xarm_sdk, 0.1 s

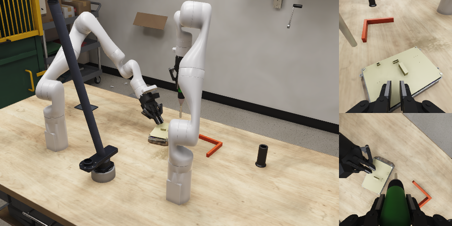R 495 -83 270, 0 2 -100, 63 -78 -1, 35. L 443 17 69, -19 -72 -67, -97 26 0, 14. Camera -912 -861 917, 77 46 -45, 52 -85 2
right.set_servo_cartesian([495.3, -83.0, 269.9, -179.4, -0.7, 38.8])
right.set_gripper_position(352)
left.set_servo_cartesian([443.4, 16.5, 69.3, -179.9, -48.2, -105.1])
left.set_gripper_position(139)

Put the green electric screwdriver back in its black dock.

right.set_servo_cartesian([490.0, -126.5, 282.1, -179.1, -0.7, 39.1])
right.set_gripper_position(257)
left.set_servo_cartesian([431.2, 46.2, 94.1, -179.9, -48.1, -105.1])
left.set_gripper_position(538)
